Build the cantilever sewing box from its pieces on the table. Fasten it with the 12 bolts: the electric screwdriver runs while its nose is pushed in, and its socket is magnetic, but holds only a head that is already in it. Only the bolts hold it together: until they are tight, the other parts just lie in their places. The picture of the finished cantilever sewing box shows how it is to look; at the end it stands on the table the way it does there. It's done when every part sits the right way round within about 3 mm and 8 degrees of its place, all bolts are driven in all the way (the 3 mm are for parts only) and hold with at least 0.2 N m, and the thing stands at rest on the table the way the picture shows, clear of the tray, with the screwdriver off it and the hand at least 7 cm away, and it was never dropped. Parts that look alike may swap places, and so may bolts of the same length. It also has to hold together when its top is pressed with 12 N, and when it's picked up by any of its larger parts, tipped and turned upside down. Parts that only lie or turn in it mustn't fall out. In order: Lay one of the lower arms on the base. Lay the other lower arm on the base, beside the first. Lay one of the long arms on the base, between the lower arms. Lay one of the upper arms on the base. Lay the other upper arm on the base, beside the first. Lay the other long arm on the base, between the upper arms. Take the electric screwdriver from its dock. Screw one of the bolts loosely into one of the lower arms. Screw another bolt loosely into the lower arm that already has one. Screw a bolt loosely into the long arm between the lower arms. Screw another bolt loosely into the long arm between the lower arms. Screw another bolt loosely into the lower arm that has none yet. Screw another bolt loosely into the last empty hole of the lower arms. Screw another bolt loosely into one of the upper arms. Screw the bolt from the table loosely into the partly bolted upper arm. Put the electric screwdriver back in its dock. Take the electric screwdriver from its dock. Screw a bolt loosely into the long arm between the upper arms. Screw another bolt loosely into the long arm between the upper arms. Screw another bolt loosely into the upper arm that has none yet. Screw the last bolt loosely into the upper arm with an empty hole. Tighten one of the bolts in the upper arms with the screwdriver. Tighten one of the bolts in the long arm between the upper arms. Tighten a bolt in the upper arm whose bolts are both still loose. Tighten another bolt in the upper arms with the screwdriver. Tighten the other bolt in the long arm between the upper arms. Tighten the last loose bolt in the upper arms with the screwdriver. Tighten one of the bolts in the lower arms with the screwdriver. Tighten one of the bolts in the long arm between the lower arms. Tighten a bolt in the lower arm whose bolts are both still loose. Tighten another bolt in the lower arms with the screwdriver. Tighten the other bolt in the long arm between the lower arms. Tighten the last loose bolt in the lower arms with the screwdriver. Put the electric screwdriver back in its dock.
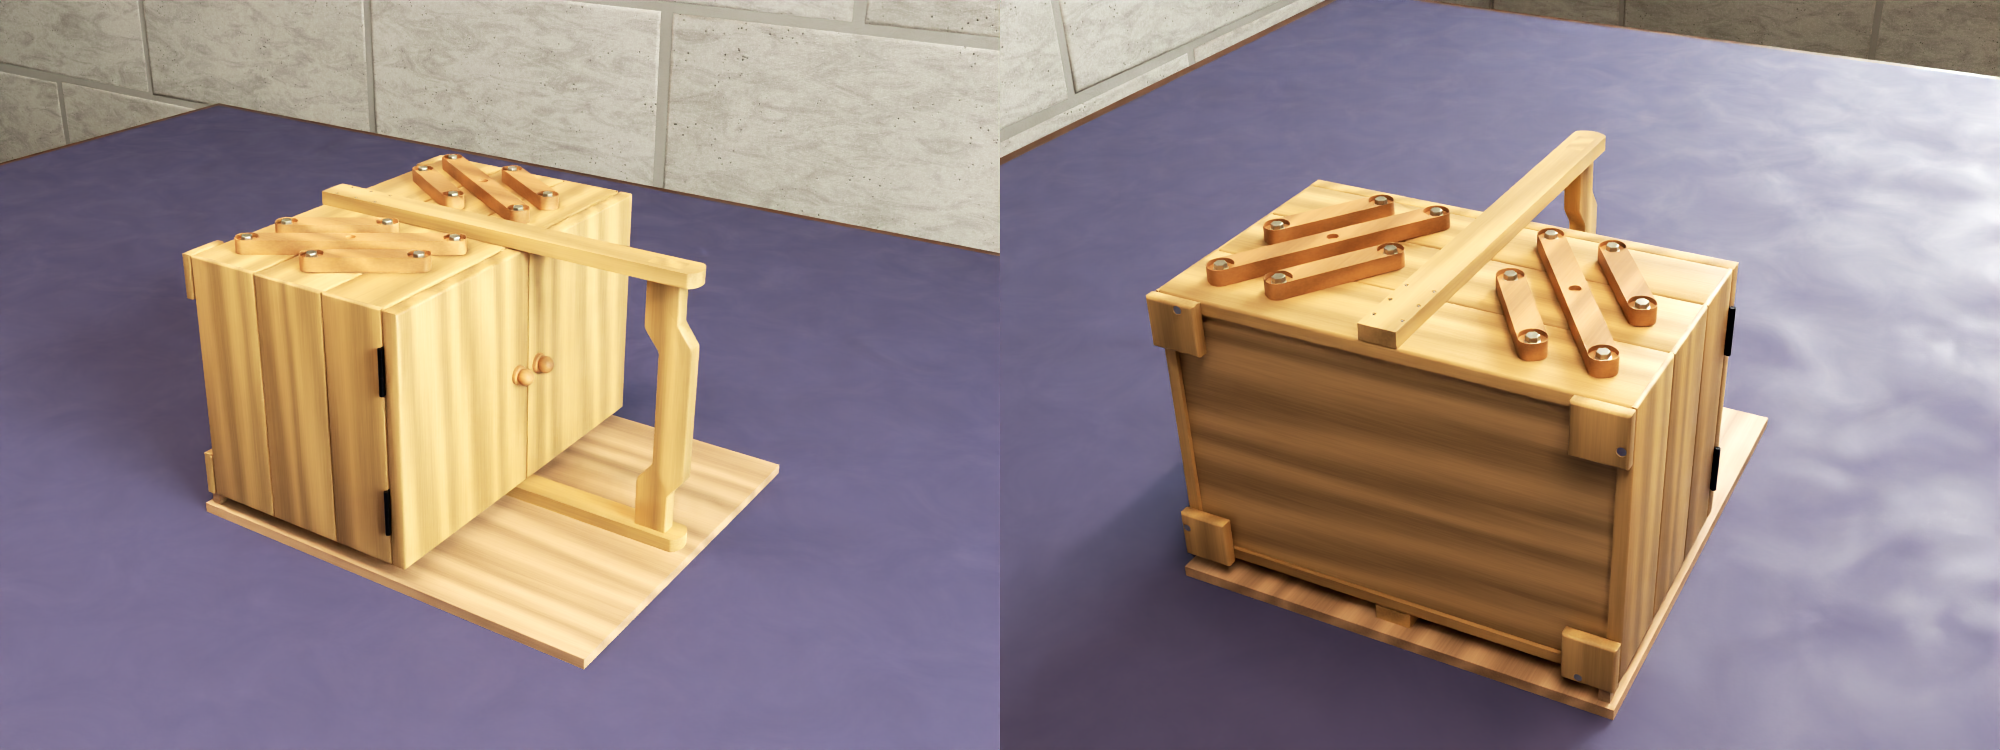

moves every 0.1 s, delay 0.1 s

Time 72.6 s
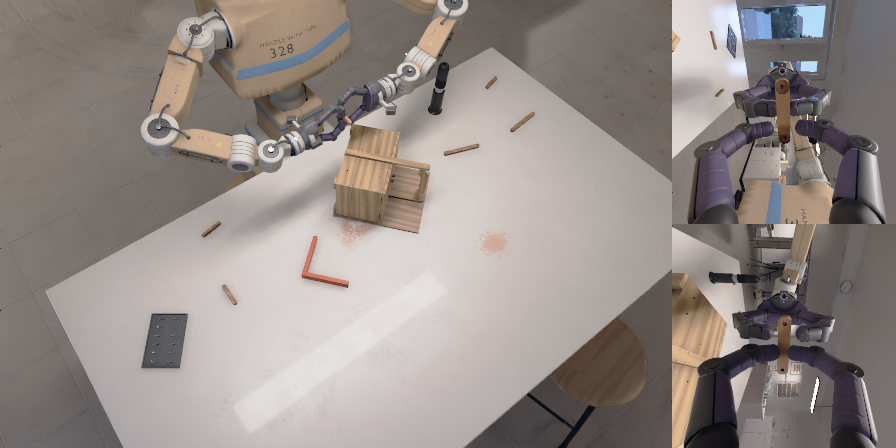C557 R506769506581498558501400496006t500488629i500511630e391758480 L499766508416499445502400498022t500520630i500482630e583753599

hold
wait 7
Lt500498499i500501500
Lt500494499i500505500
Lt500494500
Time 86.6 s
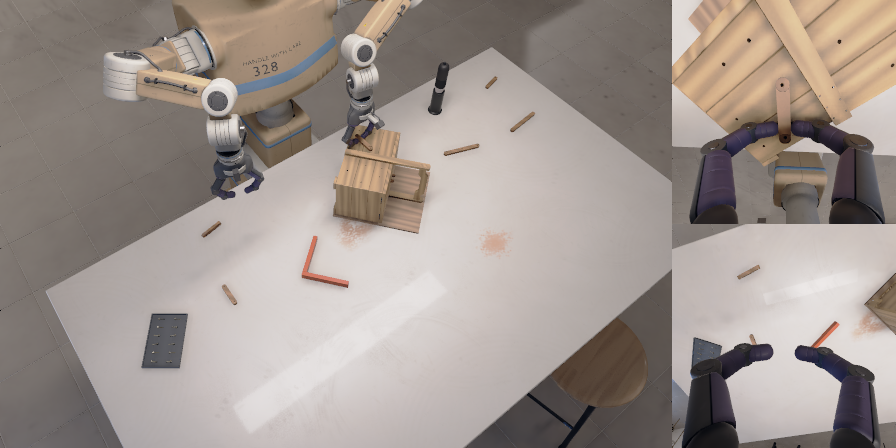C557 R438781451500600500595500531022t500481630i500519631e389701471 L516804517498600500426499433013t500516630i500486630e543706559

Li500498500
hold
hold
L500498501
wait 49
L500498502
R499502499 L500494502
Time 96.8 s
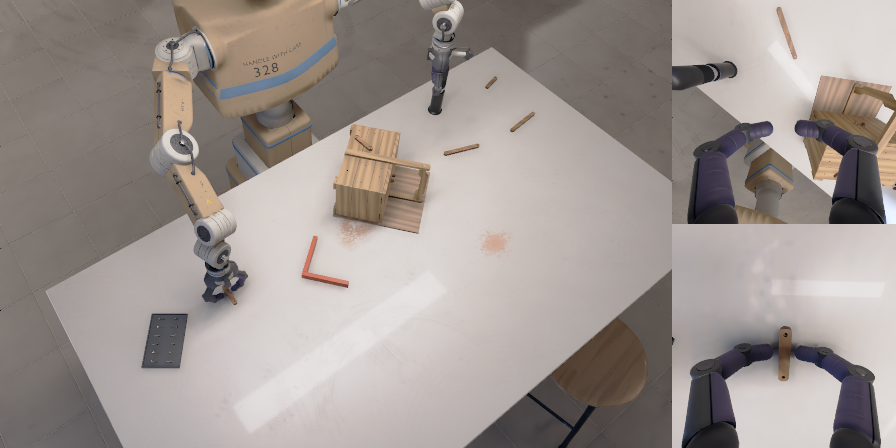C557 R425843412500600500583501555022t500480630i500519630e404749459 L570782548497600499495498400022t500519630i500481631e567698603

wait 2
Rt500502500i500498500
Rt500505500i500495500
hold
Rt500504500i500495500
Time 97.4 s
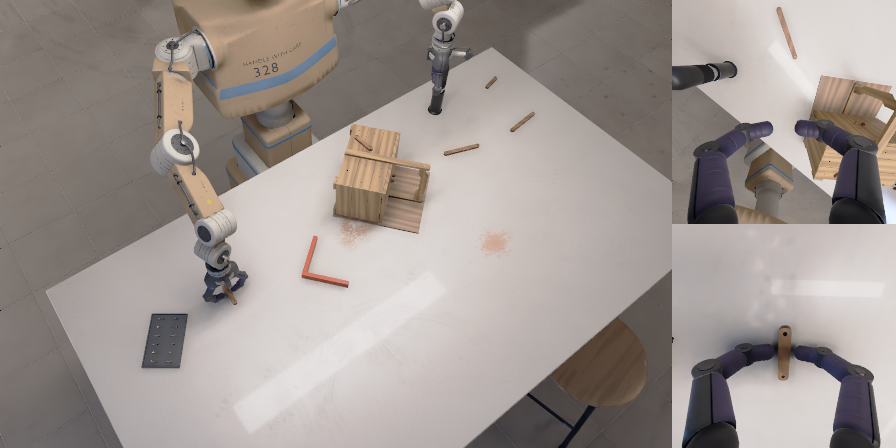C557 R425843412500600500583501556016t500484630i500517631e404749459 L570782548497600499495498400022t500519630i500481631e567698603

Rt500503500i500495500
Ri500495500
Rt500498500i500499500
Rt500502498i500495497
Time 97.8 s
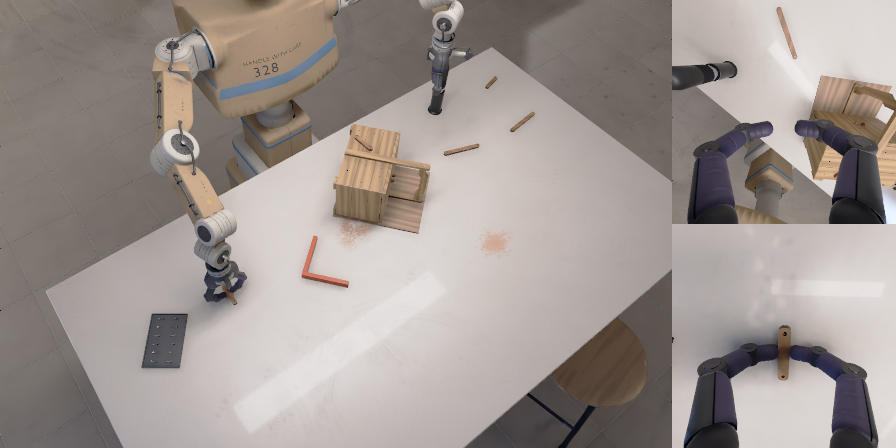C557 R425843412500600500583501556010t500486630i500513631e404749459 L570782548497600499495498400022t500519630i500481631e567698603

Rt500506496i500490494
Rt500509495i500487492
Ri500489493
Rt500508496i500487493
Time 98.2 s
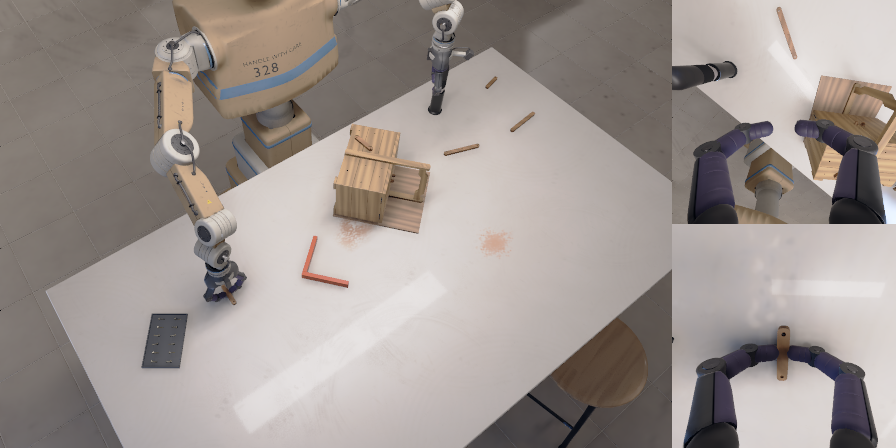C557 R425843412500600500583501556007t500487629i500511630e404749459 L570782548497600499495498400022t500519630i500481631e567698603

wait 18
Ri500487492
hold
hold
R499494502 L497498499499501501500
R499488502 L494497496497502503500
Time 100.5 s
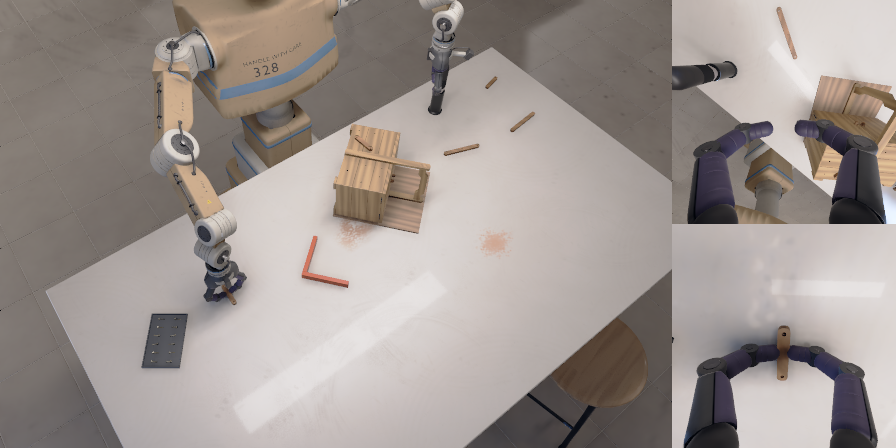C557 R425843412500600500583501556007t500487629i500511630e404748459 L570782548497600498494498400022t500519630i500481631e567698603

R501477504501500499500 L488497491494505507500
R504465507502500498500 L482496485491508511500
R511459515505500493500 L477494480488510514500
R519459524509500488500 L473494479486511515500e514521507
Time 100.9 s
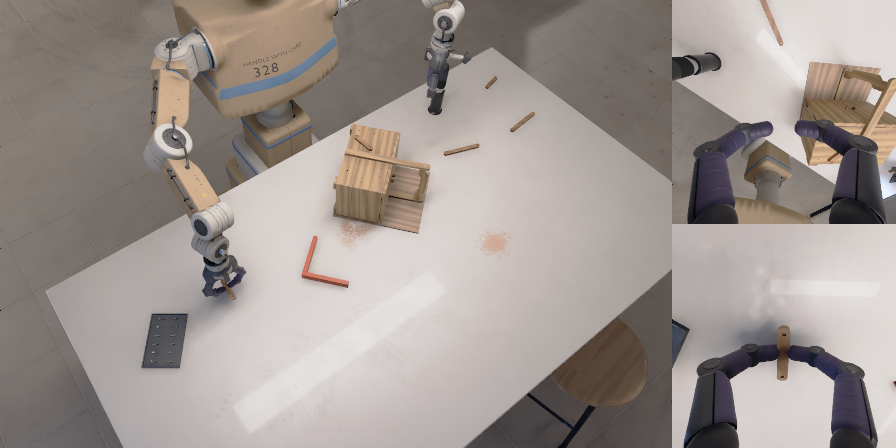C557 R426834413501600501583499556007t500487629i500511630e401742458 L564781543486599491488489401022t500519630i500481631e569700605

R523461529512500485500 L472494478484511515500
R526463532513500483500 L472494476483511515500
R526465533513500483500 L472494475482511514500
R526466533514500483500 L472494474481511514500
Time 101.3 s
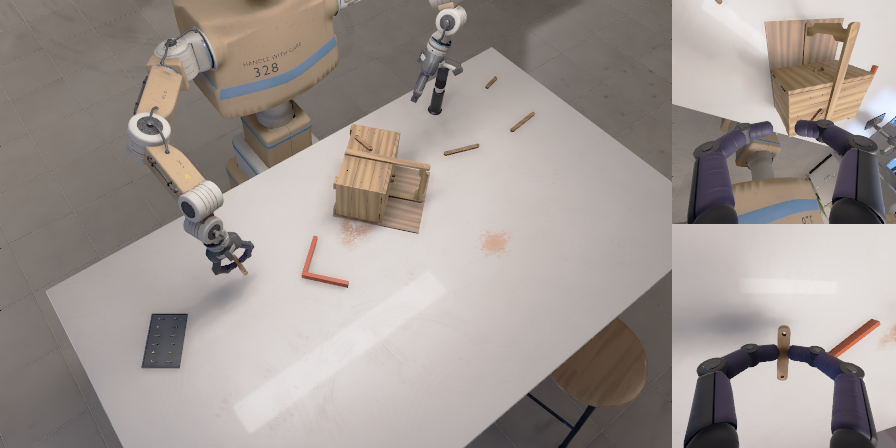C557 R438816426525595517579470553007t500487629i500511630e389734459 L550777531460587473476461411022t500519630i500481631e575711608

R526467533514500483500 L473494475481510514500
R526466533513500483500 L474494476480508514500
R527465534513500483500 L472494476479508513500
R528467535514499482500 L471494476478508513500
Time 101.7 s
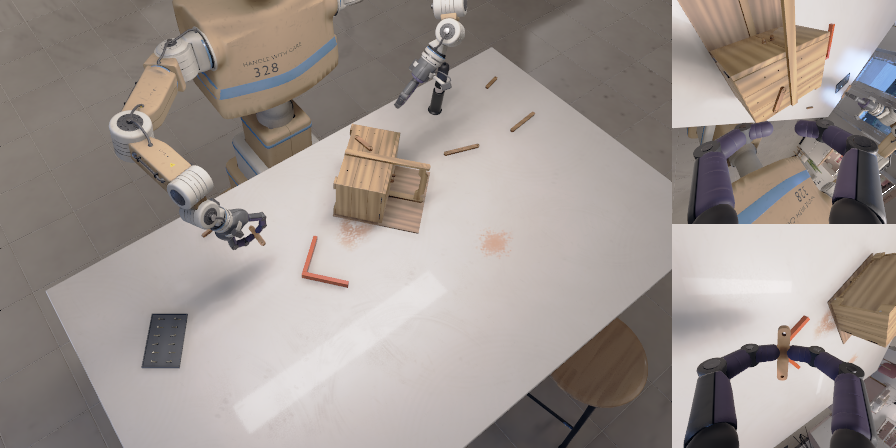C557 R449804438545584531570446546007t500487629i500511630e383735459 L539775521441570460474437427022t500519630i500481631e578719609

R528470534514500482500e487511502 L471495476478507512500
R530472534513500483500 L471495475478505512500
R531473536513500482500 L469495475477505512500
R530476537513500482500 L470496476477504511500
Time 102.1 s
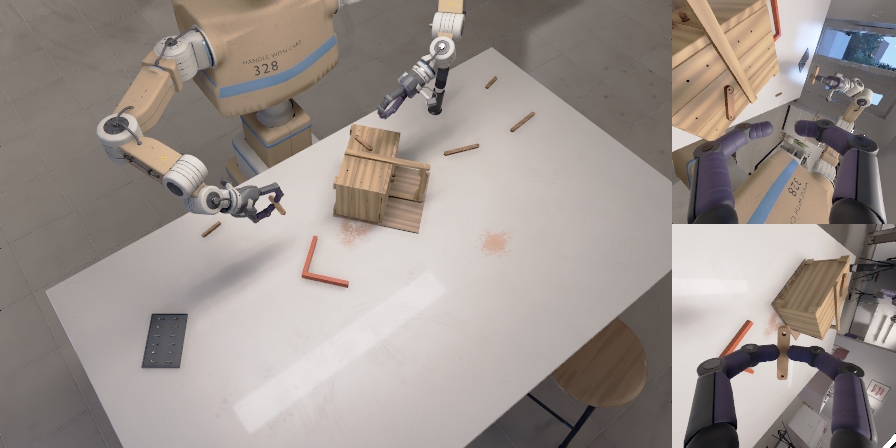C557 R463790453563563545553423534007t500487629i500511630e376739461 L525772509426544450481414453022t500519630i500481631e581730605

R529477537513500482500 L470495476477502511500
R529477538514500482500 L469496475477502511500
R529477538514500482500 L470497475481501509500
R530477538513500482500 L470497476485500507500
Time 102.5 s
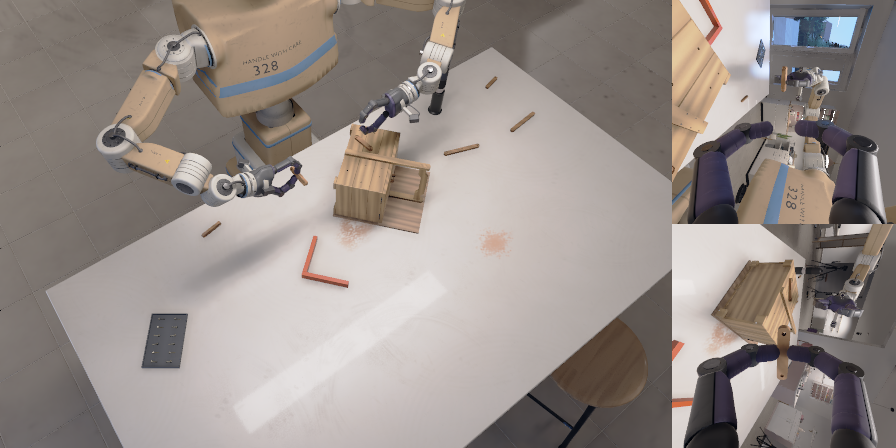C557 R477780469576536554531407519007t500487629i500511630e373750462 L512769498418514445494401485022t500519630i500481631e580745595

R528478535512501483500e509527502 L473498479490499505500
R526481531512501485500 L478498484495499503500e490510477
R520485524509500488500 L484498489
R513489516506500492500t500508496i500486492 L489498493
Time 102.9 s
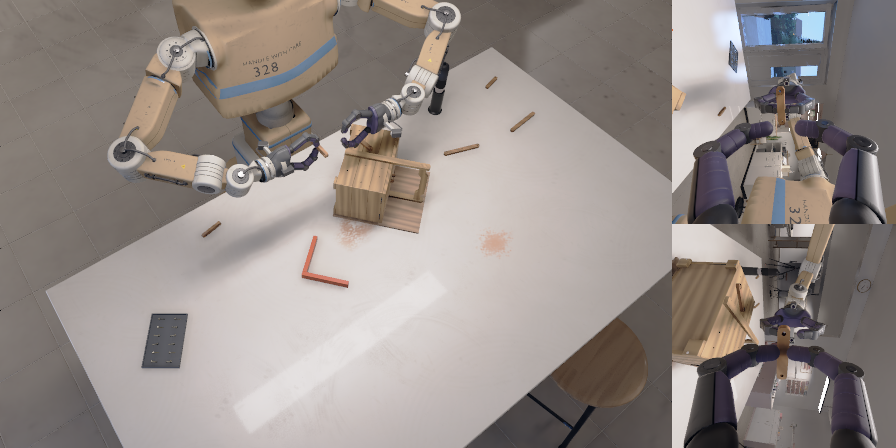C557 R491770485581505558506400500006t500487629i500510630e378763463 L500768488417499444502400500022t500519630i500481631e574753582

R508495510 L493499497
R503497504501501498500
hold
hold
